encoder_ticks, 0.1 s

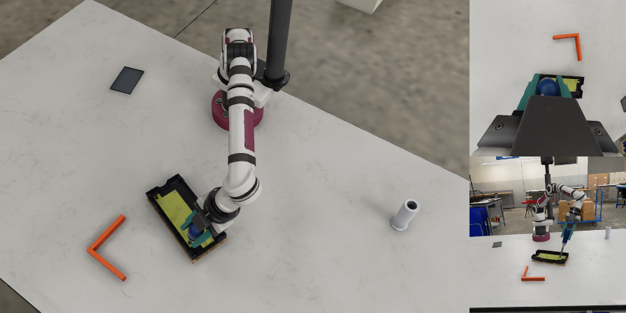R joints -35 50 56 -55 91 31, 494 206 199, 25 -38 -89, -32 -90 30, 35. Camera 766 509 1086, -47 -32 -83, -56 83 0
1652,2611,2686,1417,3088,2406,35

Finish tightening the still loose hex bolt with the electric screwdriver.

1664,2505,2846,1483,2973,2480,0
